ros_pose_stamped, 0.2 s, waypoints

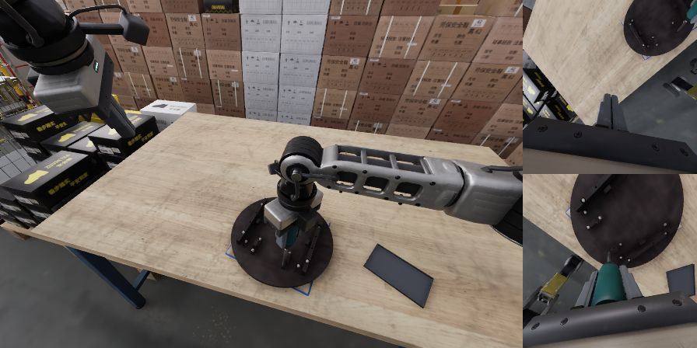R 391 5 169, 0 1 -100, 75 -66 0, 36. L 385 297 408, 37 8 -93, -83 -42 -37, 0. Base. Head 11 40. Camera 123 16 569, 75 15 -64, 19 -98 0
right_pose: {position: {x: 0.3915, y: 0.0054, z: 0.1694}, orientation: {x: -0.911, y: -0.412, z: -0.002, w: 0.002}}
right_gripper: {position: 0.0360}
left_pose: {position: {x: 0.3847, y: 0.2968, z: 0.4077}, orientation: {x: -0.833, y: 0.519, z: -0.136, w: 0.135}}
left_gripper: {position: 0.0004}
base: {forward: 0.0000, left: 0.0000, turn_left: 0.000}
head: {pan: 0.191, tilt: 0.698}

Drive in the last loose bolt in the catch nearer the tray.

right_pose: {position: {x: 0.3921, y: 0.0053, z: 0.1646}, orientation: {x: -0.911, y: -0.412, z: -0.005, w: 0.001}}
right_gripper: {position: 0.0263}
left_pose: {position: {x: 0.3852, y: 0.2968, z: 0.4076}, orientation: {x: -0.833, y: 0.519, z: -0.136, w: 0.135}}
left_gripper: {position: 0.0052}
